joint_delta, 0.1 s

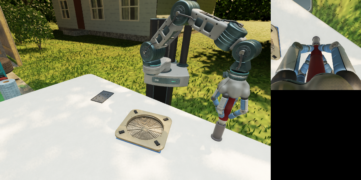R joints 17 -69 36 85 0 59 4, 501 298 148, 0 0 -100, 68 73 0, 28, tips 0 -21 156, 24 0 157, 0 26 157, -24 0 157. Torso joints 582. Base. Camera 1071 27 523, -87 -18 -47, -20 98 0

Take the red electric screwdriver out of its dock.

R491511468486499546500485t500525485i463500475m500463476r540500473 B500500500
